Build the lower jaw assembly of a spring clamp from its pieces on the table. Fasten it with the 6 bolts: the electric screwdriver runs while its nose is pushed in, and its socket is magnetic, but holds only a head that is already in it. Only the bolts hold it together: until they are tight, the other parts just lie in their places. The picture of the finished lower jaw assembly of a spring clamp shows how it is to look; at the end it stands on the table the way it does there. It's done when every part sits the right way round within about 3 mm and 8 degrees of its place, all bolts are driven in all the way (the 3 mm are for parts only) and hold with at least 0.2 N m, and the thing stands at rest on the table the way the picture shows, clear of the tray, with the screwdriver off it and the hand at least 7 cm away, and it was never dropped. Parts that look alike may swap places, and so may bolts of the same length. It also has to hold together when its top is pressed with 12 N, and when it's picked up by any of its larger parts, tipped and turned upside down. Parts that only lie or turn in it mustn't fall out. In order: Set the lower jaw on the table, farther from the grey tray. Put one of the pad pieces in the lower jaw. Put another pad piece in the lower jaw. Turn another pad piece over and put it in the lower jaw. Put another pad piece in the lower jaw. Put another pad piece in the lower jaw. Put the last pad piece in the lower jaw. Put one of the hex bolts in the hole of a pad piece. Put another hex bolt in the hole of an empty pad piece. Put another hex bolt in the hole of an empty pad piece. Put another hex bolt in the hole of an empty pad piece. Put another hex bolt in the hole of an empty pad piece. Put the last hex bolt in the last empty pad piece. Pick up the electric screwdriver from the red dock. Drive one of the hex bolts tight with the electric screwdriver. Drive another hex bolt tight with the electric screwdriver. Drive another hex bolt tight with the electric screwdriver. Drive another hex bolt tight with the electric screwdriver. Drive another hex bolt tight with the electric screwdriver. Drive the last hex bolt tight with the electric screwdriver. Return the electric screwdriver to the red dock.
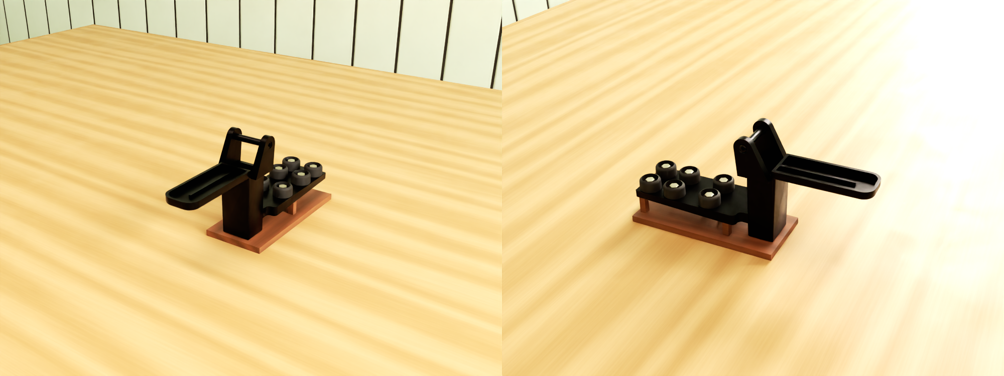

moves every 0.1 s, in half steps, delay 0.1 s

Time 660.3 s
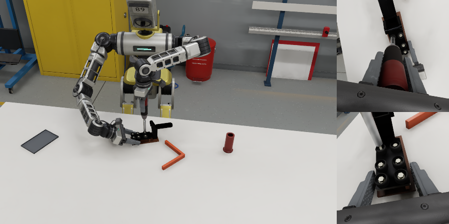C536 R466762554586546521524500403058e391731608 L474721558501600500472500404033e537656592

hold
hold
hold
hold
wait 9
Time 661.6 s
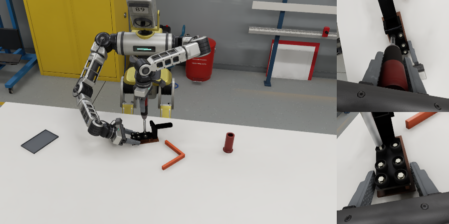C536 R466762554586546521524500403058e391731608 L474721558501600500472500404033e537656592

hold
hold
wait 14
L499498501
L497500503
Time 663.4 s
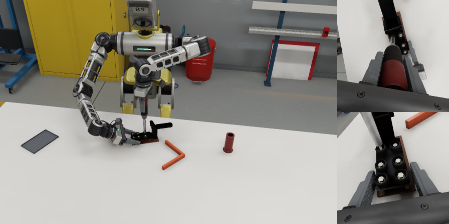C536 R466762554586546521524500403058e391731608 L474721558501600500472500404033e537656592

L499502501
L500504500
L500504500
L500506500
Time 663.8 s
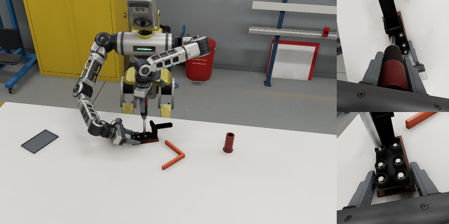C536 R466762554586546521524500403058e391731608 L474721559501600500472500404033e536657592

L500508500
L500508500
L500510500
L500512500
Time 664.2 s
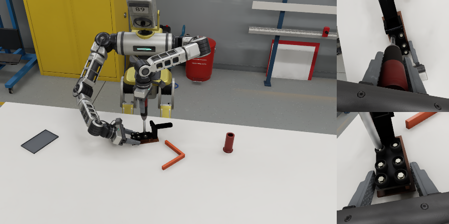C536 R466762554586546521524500403058e391731608 L474722559501600500472500404033e536657592

hold
L501510501
L502510504
hold
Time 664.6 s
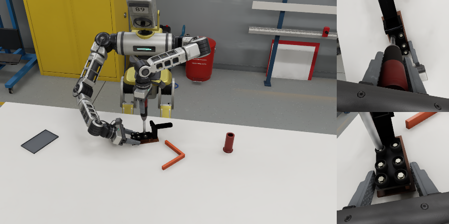C536 R466762554586546521524500403058e391731608 L474723559501600500472500404033e537657592

L500510503
hold
L499510501
L500512500
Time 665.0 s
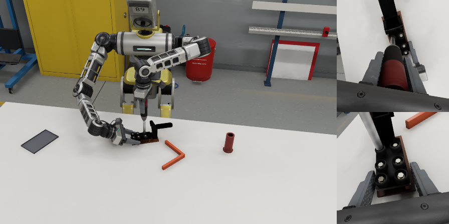C536 R466762554586546521524500403058e391731608 L474723559501600499472499404033e537657592

hold
hold
L501512501
hold
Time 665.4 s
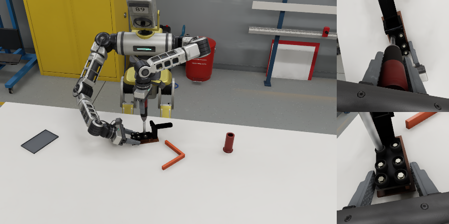C536 R466762554586547521524500403058e391731608 L474723559501600499472500404033e536657592

hold
hold
hold
hold
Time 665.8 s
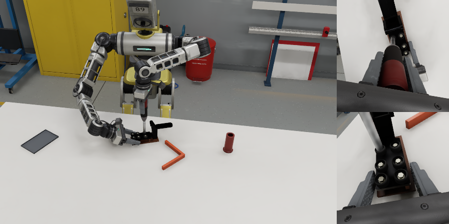C536 R466762554586547521524500403058e391731608 L474724559501600499472500404033e537657592

hold
L501512501
hold
hold
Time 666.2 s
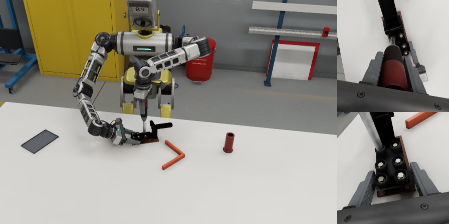C536 R466762554586547521524500403058e391731608 L474724559501600499472500404033e537658591

L500510500
hold
hold
L501510501
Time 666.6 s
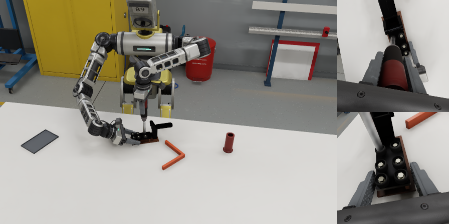C536 R466762554586547521524500403058e391731608 L474724559501600500472500404033e536658591

hold
hold
L501510499
hold
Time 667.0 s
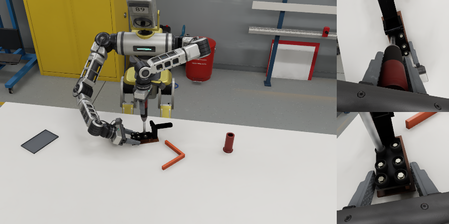C536 R466762554586547521524500403058e391731608 L474724559501600500472500404033e537658591

L501510501
hold
L501512501
hold
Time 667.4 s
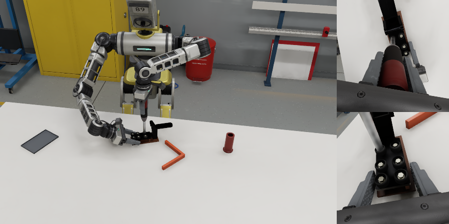C536 R466762554586547521524500403058e391731608 L474724559500600500472500404033e537658591

hold
L500510500
hold
hold
hold
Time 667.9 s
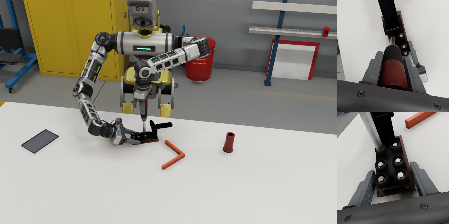C536 R466762554586547521524500403058e391731608 L474724559501600500472500404033e536658591

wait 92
R500502500
hold
hold
hold
hold
hold
hold
hold
hold
hold
hold
hold
hold
hold
hold
hold
hold
L501506501
L501498501
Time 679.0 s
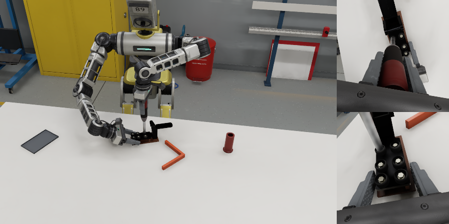C536 R466762554586547521524500403058e391731608 L474724559501600500472500404033e536658591

L501488501
L501478501
L501458501
L503448500
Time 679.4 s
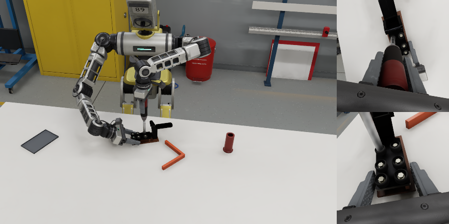C536 R466762554586547521524500403058e390731608 L474722559501600500472500404033e537657592

L514446497
R500502500500500500522 L530448495e520474516
L548452490
L565458487
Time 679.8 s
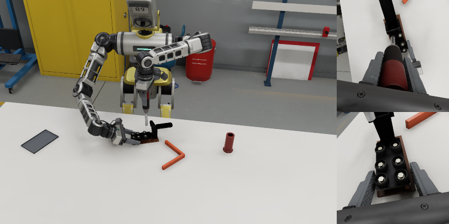C536 R466762554586547521524500403058e391730608 L477710558501600500472500404033e539652594

L579462486
L584464483
L586470484
L584474486
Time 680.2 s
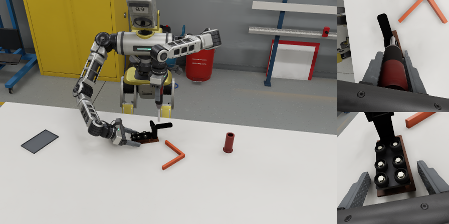C536 R466763554586547521524500403080e391730608 L494702555500600500472500404033e550650599

L587478489
L592480487
L594486484
L597490481
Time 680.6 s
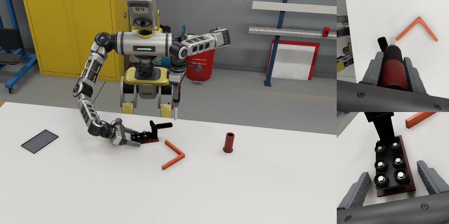C536 R466763554586547521524500403080e391730608 L513697552501600500472500404033e561651604

R493494499 L596492480
R487488499499500501500 L591494479e526506519
R475478501499500507500 L590496480
R462472503498500511500 L591494481
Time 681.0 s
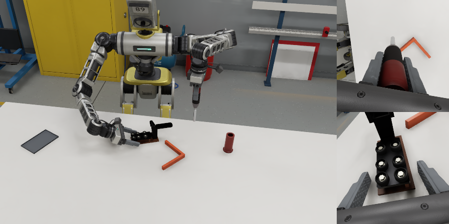C536 R465761553586547521524500403080e390730608 L535696547500600501472501404033e569654608

R445466509495500523500 L594500481
R431464515493500534500 L596504483
R420464521489500544500 L593510486
R412466527488498551500 L587516486
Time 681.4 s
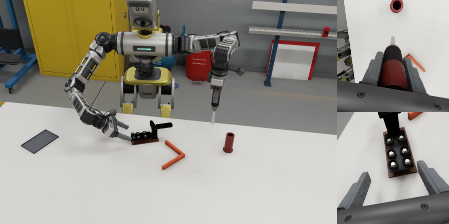C536 R453754555576562518523500403080e379724609 L556696543500600501472501404033e573657610

R408470529486498556500 L573520486
R406472527486500556500 L555524488
R405470526486500556500 L535524495
R407468523488500554500 L520522499
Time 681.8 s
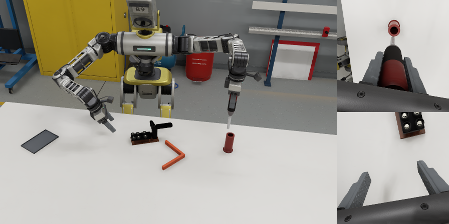C536 R433747561545589510523500403080e366712612 L572701540500600501472501404033e575660610

R416472523490500548500 L508516500
R427476522491498541500 L503508497
R447484516493498531500
R466490510495500520500 L500500500
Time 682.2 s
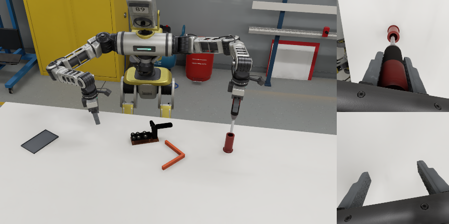C536 R414741567509600502523500403080e360703615 L575705539501600501472501404033e576662610

R483496503499500510500
hold
R500500500
hold
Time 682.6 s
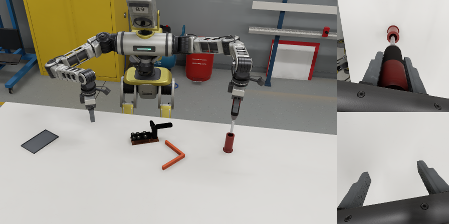C536 R410739568500600500523500403080e359701616 L575705539501600501472501404033e576662610

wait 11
L500504500
L499512499
L500522500
L500530500
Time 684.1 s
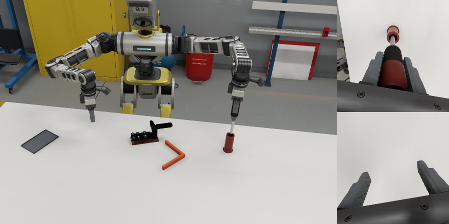C536 R410739568500600500524500403080e359701616 L575707539501600501472501404033e576663610

L500542500499500501500
L500550500
L500552500e507514504
Re497492500 L500552500
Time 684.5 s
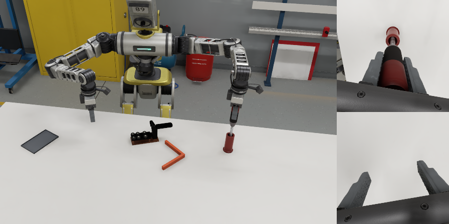C536 R410739568500600500524500403080e359701616 L575716539500600500472500404033e578667611

L499548501
L499542501
L499530501
L499518501
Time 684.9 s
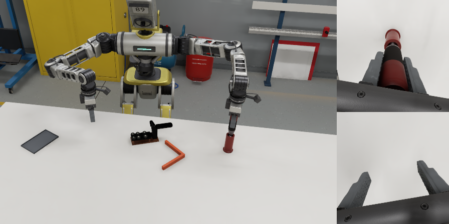C536 R410739568500600500524500403080e358700616 L575727539500600500472500404033e580670611

L499510501
L499506501
hold
hold
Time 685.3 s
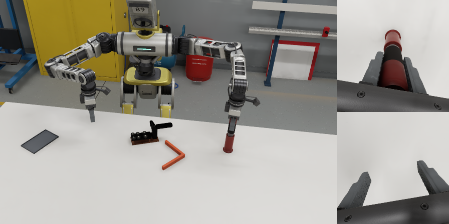C536 R410739568500600500524500403080e358700616 L575730539500600500472500404033e580671611

L500500500
hold
hold
L500502500500500500525
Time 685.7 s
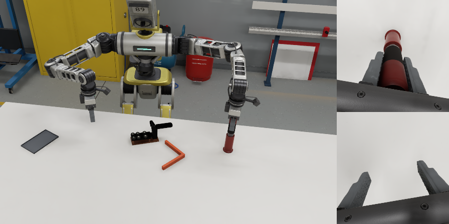C536 R410739568500600500524500403080e358700616 L575730539500600500472500404033e580671611

hold
hold
hold
L500498500
L500490500
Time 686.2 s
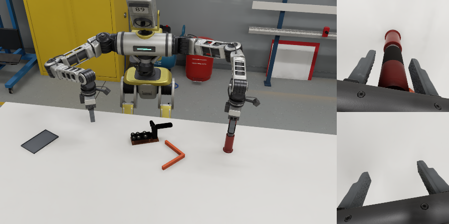C536 R410739568500600500524500403080e358700616 L575731539500600500472500404058e580672611

L501478501
L500460503
L500446500
L500438500
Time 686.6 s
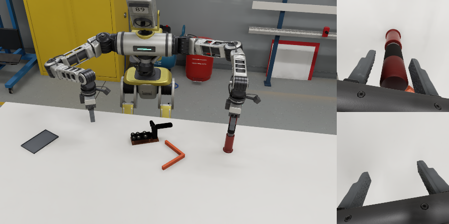C536 R410739568500600500524500403080e358700616 L575726540500600500472500404058e580670611

L501436501
L499436501
L497442500
L496456499
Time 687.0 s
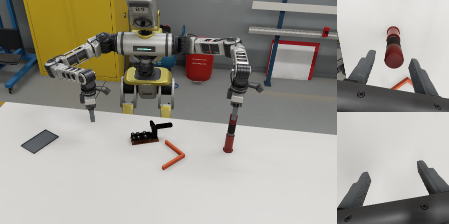C536 R410739568500600500524500403080e358700616 L575712540500600500472500404058e578665611

L500472497
L501488499
hold
hold
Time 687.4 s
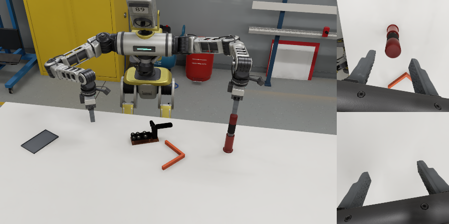C536 R410739568500600500524500403080e358700616 L575705539500600500472500404058e576662610

L500500500
hold
hold
hold
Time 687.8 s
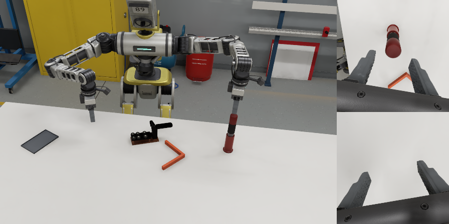C536 R410739568500600500524500403080e358700616 L575705539500600500472500404058e576662610

hold
hold
hold
hold
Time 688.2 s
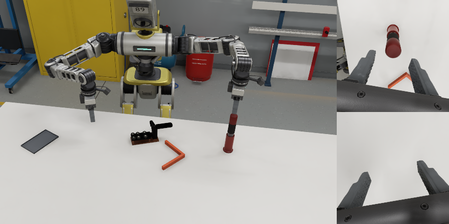C536 R410739568500600500524500403080e358700616 L575705539500600500472500404058e576662610

done
